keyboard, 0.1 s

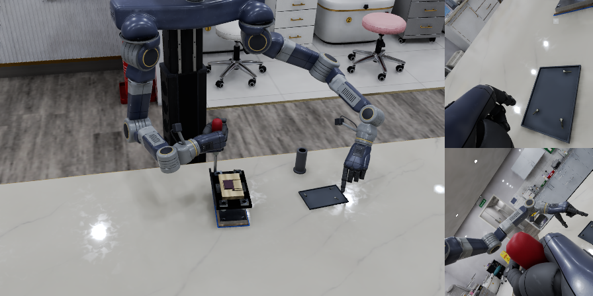R 17 901 1454, 29 -8 95, 95 -8 -29, 0, tips 35 62 103, 20 36 71, 6 36 68, -9 32 63, -22 31 60. L 460 1087 1388, -1 100 0, 47 1 88, 72, tips 15 13 123, 15 -106 124, 6 -44 74, -10 -40 66, -22 -39 59. Base. Camera 1149, 1 57 82, 100 -2 0

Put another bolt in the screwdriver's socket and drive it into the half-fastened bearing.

L> x2 thumb 0 -2 1
